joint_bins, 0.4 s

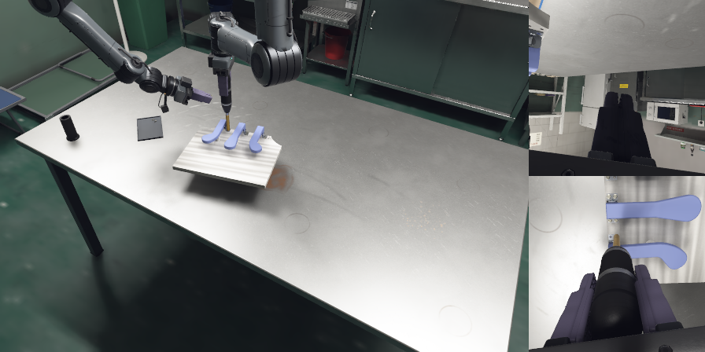R joints -14 14 -50 107 19 -87 -73, 223 -40 257, 1 2 -100, -97 -26 -1, 36. L joints 1 33 -74 72 17 15 19, 284 70 159, 54 -70 -47, 82 57 9, 2. Torso joints 759. Base. Camera -762 -586 900, 68 28 -68, 39 -92 1

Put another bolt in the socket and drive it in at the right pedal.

129 126 131 127 127 128 126 0 135 92 138 87 126 163 141 0 128 128 128 128
